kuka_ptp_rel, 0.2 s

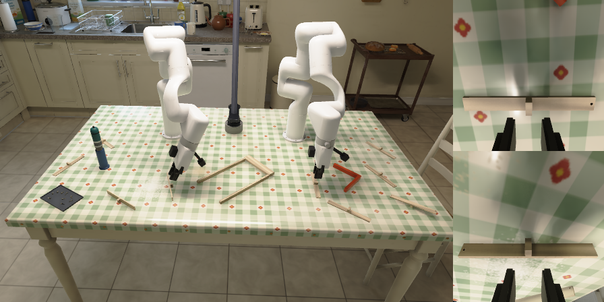R joints 31 12 -9 132 -37 44 -58, 495 -242 76, 14 -43 -89, 95 31 0, 24. L joints 28 2 -33 143 3 35 80, 455 366 75, 0 0 -100, 100 -5 0, 24. Camera 1507 12 891, -82 -3 -57, -4 100 1

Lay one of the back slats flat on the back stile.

L: PTP_REL {A1 -0.34, A2 2.36, A3 0.47, A4 0.23, A5 2.48, A6 -2.17, A7 -1.96}
L: GRIP(24.4)
